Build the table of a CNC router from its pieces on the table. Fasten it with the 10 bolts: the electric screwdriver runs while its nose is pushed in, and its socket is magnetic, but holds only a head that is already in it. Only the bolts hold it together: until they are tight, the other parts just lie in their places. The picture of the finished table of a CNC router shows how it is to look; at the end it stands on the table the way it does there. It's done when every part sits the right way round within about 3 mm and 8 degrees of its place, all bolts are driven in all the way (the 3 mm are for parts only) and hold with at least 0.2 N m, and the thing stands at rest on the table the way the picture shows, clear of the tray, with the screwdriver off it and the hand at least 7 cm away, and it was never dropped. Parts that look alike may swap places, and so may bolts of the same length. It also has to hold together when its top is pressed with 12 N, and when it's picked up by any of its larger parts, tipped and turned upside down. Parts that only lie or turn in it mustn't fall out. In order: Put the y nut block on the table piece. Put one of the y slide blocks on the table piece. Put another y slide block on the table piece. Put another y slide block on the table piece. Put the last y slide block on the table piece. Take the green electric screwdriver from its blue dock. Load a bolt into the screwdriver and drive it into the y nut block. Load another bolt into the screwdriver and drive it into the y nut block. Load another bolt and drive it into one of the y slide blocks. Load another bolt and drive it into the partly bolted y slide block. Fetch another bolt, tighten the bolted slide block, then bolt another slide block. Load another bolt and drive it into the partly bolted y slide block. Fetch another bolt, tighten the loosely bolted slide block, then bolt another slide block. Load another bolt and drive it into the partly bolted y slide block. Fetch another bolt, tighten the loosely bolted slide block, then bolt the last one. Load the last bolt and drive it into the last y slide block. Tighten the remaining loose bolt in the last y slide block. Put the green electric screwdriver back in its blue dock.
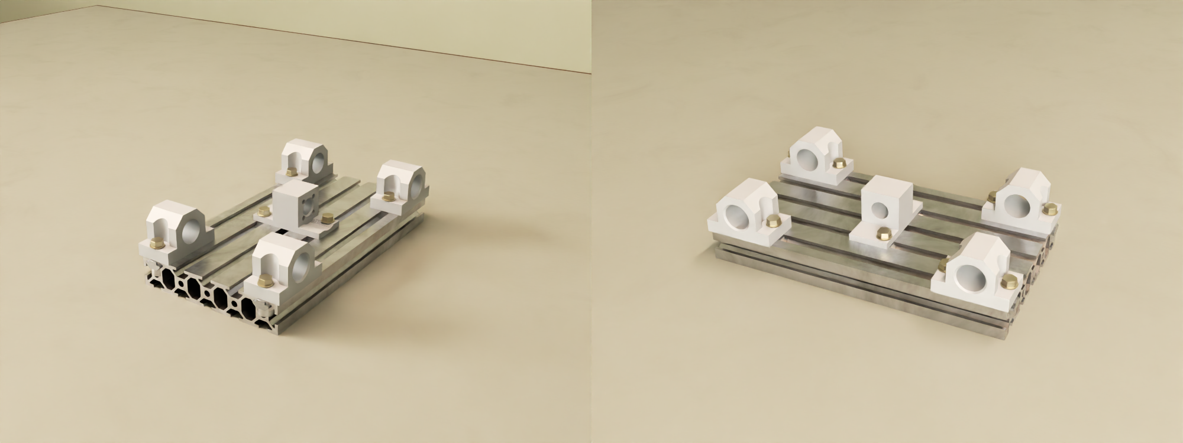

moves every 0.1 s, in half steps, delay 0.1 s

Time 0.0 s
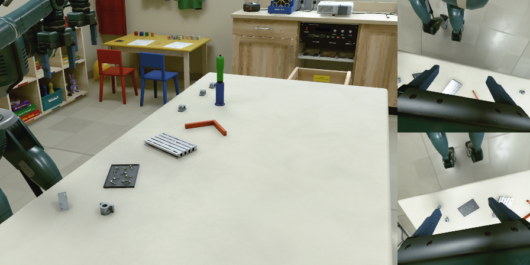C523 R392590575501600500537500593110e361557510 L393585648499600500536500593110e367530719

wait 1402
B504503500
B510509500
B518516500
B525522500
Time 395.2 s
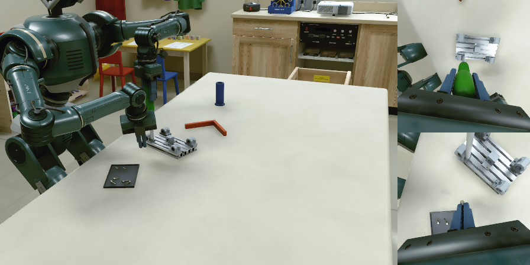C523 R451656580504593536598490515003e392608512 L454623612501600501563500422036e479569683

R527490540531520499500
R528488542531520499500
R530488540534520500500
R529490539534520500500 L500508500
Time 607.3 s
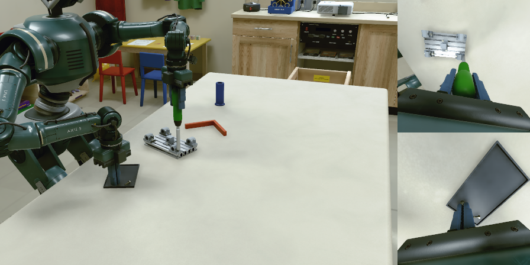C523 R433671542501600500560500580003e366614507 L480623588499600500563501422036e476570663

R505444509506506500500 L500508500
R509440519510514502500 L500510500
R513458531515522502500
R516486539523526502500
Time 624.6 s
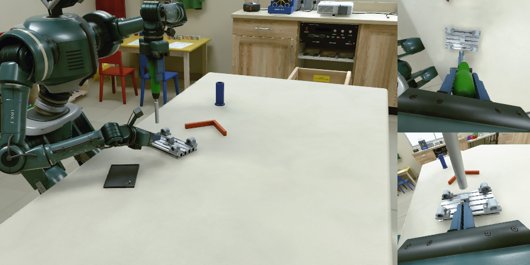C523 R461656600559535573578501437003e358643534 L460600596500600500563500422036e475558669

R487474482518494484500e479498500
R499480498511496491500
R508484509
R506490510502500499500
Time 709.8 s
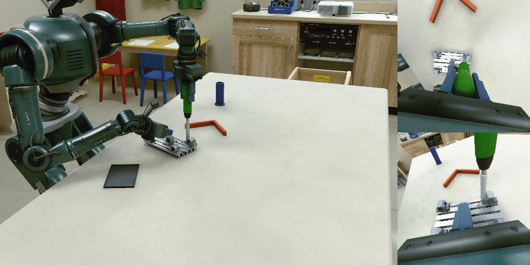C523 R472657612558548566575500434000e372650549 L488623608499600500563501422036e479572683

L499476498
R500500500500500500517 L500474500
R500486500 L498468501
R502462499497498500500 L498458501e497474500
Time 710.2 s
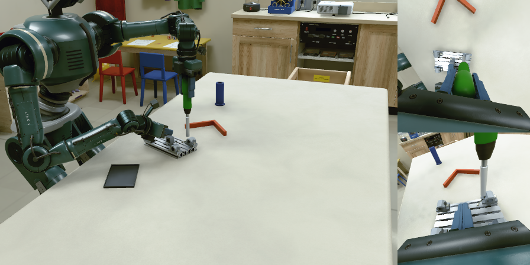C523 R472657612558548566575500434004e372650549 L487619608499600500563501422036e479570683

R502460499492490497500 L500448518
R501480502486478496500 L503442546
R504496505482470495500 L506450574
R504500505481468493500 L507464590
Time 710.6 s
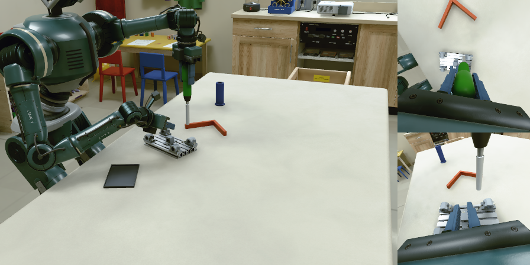C523 R472651612552552568582494443017e377647546 L488608615499600500563500422036e478565687

R503502503479468491500 L506476598
R501502502478468493500 L504478600e477496589
R504500502479468494500e547472481 L504478590
R503500503481468493500 L505480578
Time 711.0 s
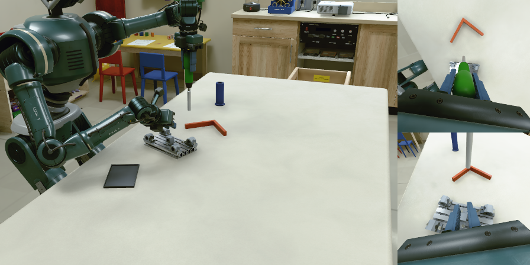C523 R473652612538560570592481466017e387643542 L489603636499600500563500422036e474564706

R503500500481468493500 L504484560
R503502500479468494500 L503490543
R504500502478468493500 L501492523
R504500502479468491500
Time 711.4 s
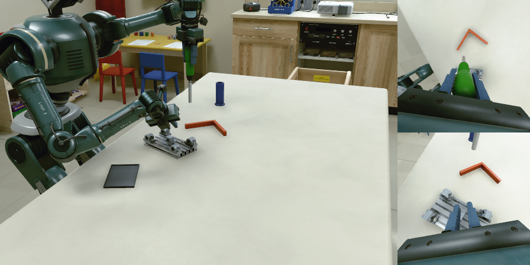C523 R474652612524569568596473493017e396636540 L489600647499600500563501422036e470564717

R504502499481468493500 L500498500
R504502499481468493500
R504500499478470493500
R504500499478470493500
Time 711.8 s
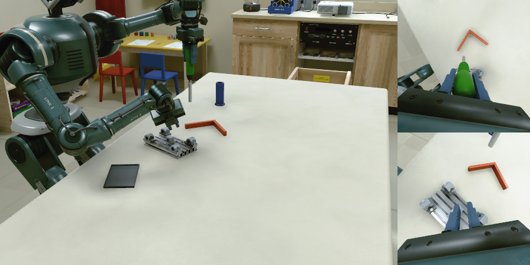C523 R475652612513578562593468520017e405630541 L489600648499600500563501422036e469564718

R504500499481468493500
R505500496481468493500
R505500496479468494500
R506500498478468493500
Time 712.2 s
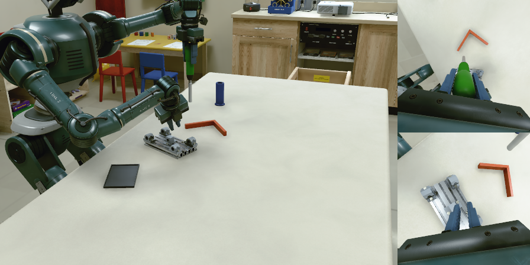C523 R476652611504586551583469546017e413624543 L489600648499600500563501422036e469564718

R506500498479468491500
R507500496481470493500
R507500496479470494500
R507500496478468493500
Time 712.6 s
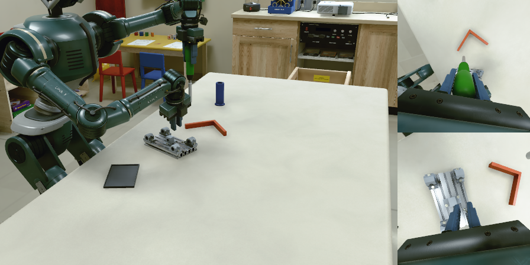C523 R478652611498593537568473569017e419618546 L489600648499600500563501422036e469564718

R509500498479468491500
R507500496481468493500
R507498496479468494500
R507498496478468493500
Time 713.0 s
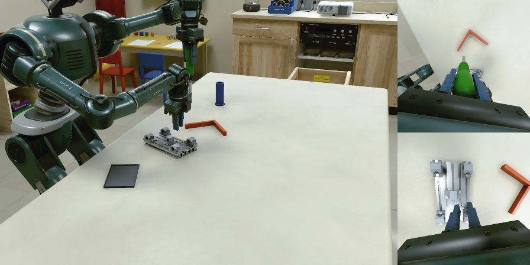C523 R480652610496598522547482586017e424612550 L489600648499600500563501422036e469564718

R509498498479468491500
R510498496481470493500
R509512495482472495500
R506532498485478495500
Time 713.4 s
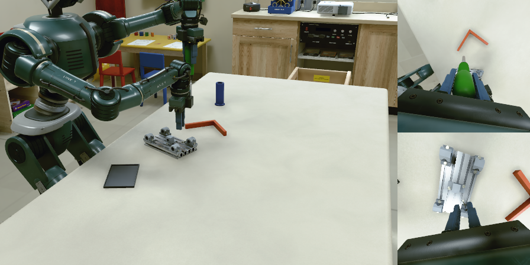C523 R482652609499600506525494597017e428607554 L489600648499600500563501422036e469564718

R504542499490486495500
R502538499496494498500
R500526500
hold
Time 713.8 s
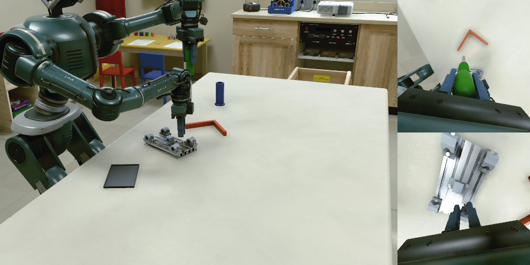C523 R483660609501600500516500599017e429608557 L489600648499600500563501422036e469564718

hold
hold
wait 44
R500506500500498500500
R500514500e500500497
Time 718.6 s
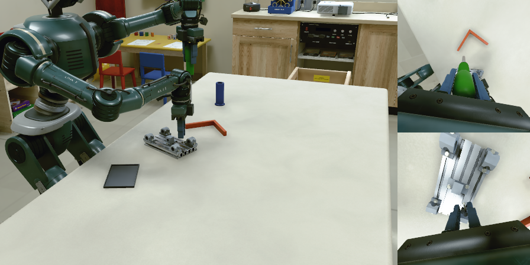C523 R483660609501600500516500599017e428609557 L489600648499600500563501422036e469564718

R500520500500498500500
R499520498
R499520498
R499516498
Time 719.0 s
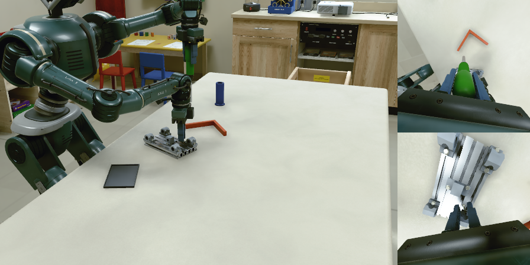C523 R483664609501600500515500599017e428610557 L489600648499600500563501422036e469565718

R500510500
hold
hold
R500500500500498500495
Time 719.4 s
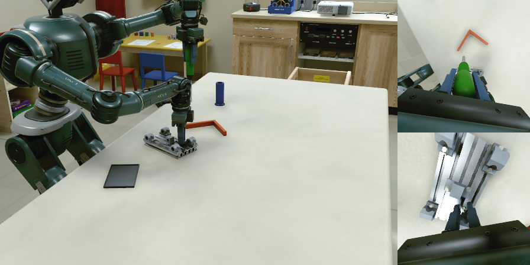C523 R483666609501600500515500599017e428611557 L489600648499600500563501422036e469565718

hold
hold
R500500500500502500497
hold
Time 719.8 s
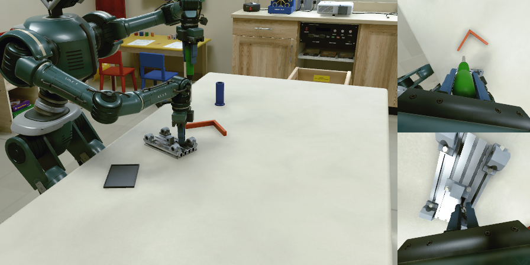C523 R483666609501600500514500599009e428611557 L489600648499600500563501422036e469565718

R500500500500500500497
hold
hold
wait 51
R500494500
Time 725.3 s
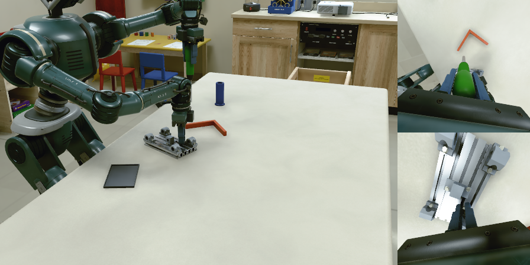C523 R483666609501600500515500599009e428611557 L489600648499600500563501422036e469565718

R500474500
R495452497500498500500
R483438486500494500500
R468442469500486500500
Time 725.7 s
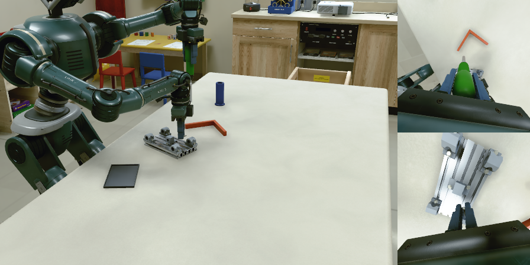C523 R482659608501600500513500599009e428609556 L489600648499600500563501422036e469565718

R450468448500478503500
R434496433500470506500e460502421
R426508424500466506500
R423510424498466504500
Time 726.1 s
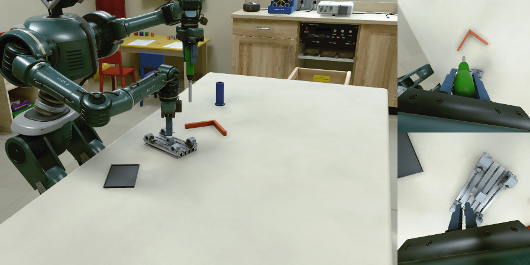C523 R471654597499600500495500600009e424607543 L489600648499600500563501422036e469565718

R423512424498466504500
R423512424498466507500
R423512424498466507500
R423510424500466506500
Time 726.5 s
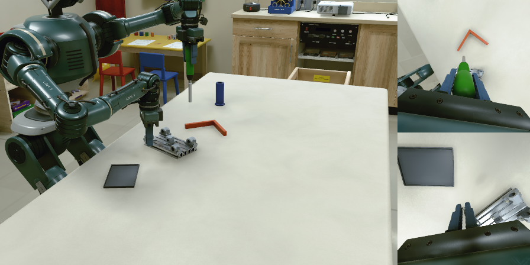C523 R457655582497600498474501596009e410608526 L489600648499600500563501422036e469565718

R425510422500468506500
R427514426498468504500
R436522436498472504500e425482454
R448532450498478504500
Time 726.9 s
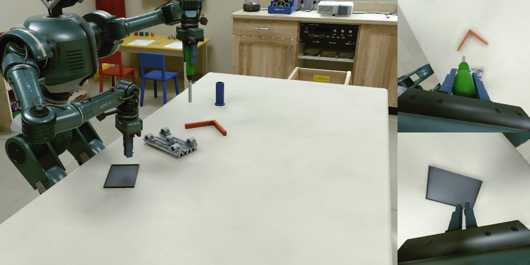C523 R439658564495600496448501586009e393606512 L489600648499600500563501422036e469565718

R471544472500488503500
R489548491
R499538498
R501524502498500501500
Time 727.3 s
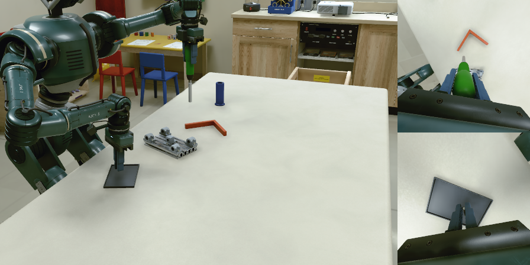C523 R434668559494600496442500581009e384606508 L489600648499600500563501422036e469565718

R503516500
R501510502
R500506500
hold
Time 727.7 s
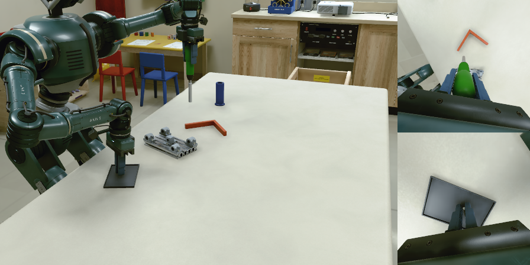C523 R434671559493600495442500581009e384608509 L489600648499600500563501422036e469565718

hold
L500498500
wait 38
R499502498500500500508
hold
hold
hold
hold
hold
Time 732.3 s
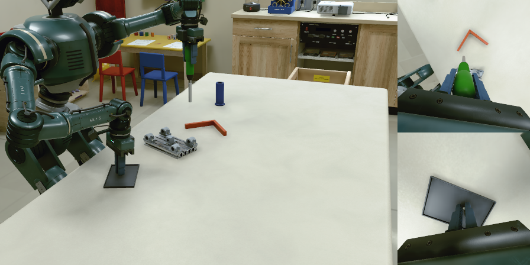C523 R434671559494600495442500581009e384608509 L489600648499600500563501422036e469565718

R500500500
hold
hold
R500494500
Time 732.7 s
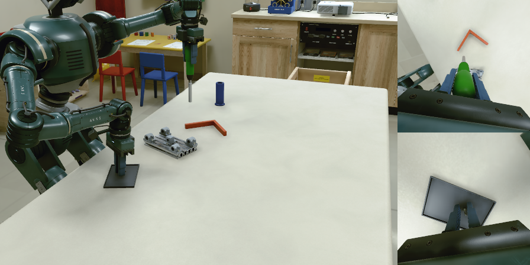C523 R434671559493600495442500581017e384608509 L489600648499600500563501422036e469565718

R501484502502500499500
R507480505503500495500
R514484509506500492500
R516490512506502492500
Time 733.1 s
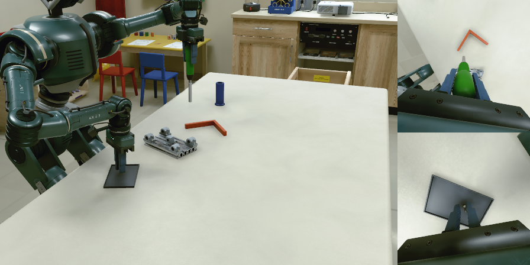C523 R435668560496600497442500581017e384607508 L489600648499600500563501422036e469565718

R515494511506502492500
R511498509
R503498503500500497500
R500500500
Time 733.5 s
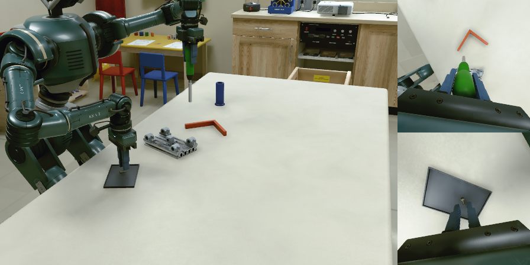C523 R438666562500600501442500582017e384607508 L489600648499600500563501422036e469565718

hold
hold
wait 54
R500502500500500500496
R501508502
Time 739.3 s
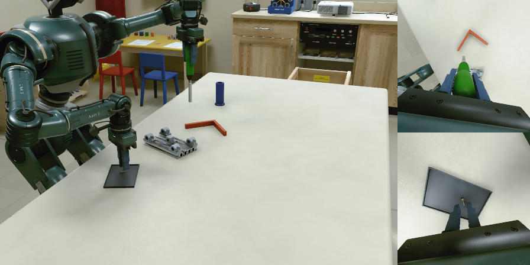C523 R438666562501600500442500582016e384607508 L489600648499600500563501422036e469565718

R501512502500498500500
R501514502
R500514500500498500500
R500512500
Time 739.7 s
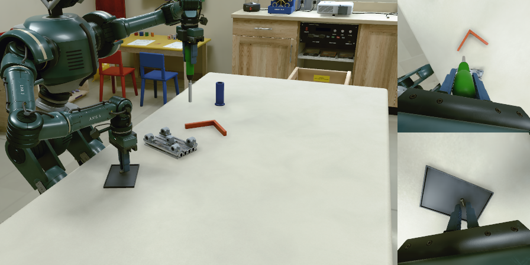C523 R438669562500600500442500581013e384608509 L489600648499600500563501422036e469565718

R500510500
hold
hold
R500500500502500499488
